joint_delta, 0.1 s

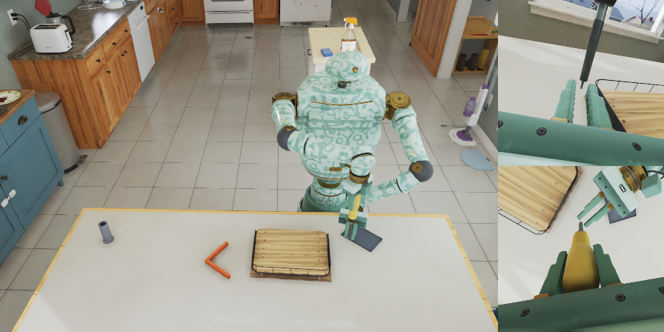R joints 104 2 -88 64 133 -116 56, 537 20 295, 1 0 -100, -71 70 0, 34. L joints 74 15 -127 98 -2 -103 -23, 524 23 115, 96 -26 -5, -26 -96 0, 16. Torso joints 324. Base. Camera 1642 -248 1305, -79 -8 -60, -7 100 -4

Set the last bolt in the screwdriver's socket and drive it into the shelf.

R510509506479513482481466 L512536507576525488474500 B500500500
